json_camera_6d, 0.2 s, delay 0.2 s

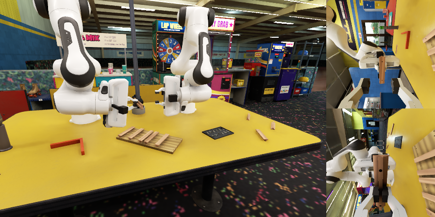R -121 -21 685, 90 -1 43, -11 96 25, 5. L -26 -55 782, -95 9 -29, 0 95 30, 38. Camera 401, 1 -95 -30
{"right": {"position": [-0.121, -0.021, 0.685], "rotation": [0.412, 0.278, -0.868, -0.111, 0.961, 0.255], "gripper": 0.005}, "left": {"position": [-0.026, -0.055, 0.782], "rotation": [-0.304, -0.286, 0.909, -0.003, 0.954, 0.299], "gripper": 0.038}}

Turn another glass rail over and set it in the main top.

{"right": {"position": [-0.071, -0.033, 0.709], "rotation": [0.309, 0.294, -0.905, -0.010, 0.952, 0.306], "gripper": 0.000}, "left": {"position": [-0.033, -0.054, 0.780], "rotation": [-0.304, -0.286, 0.909, -0.011, 0.955, 0.296], "gripper": 0.038}}
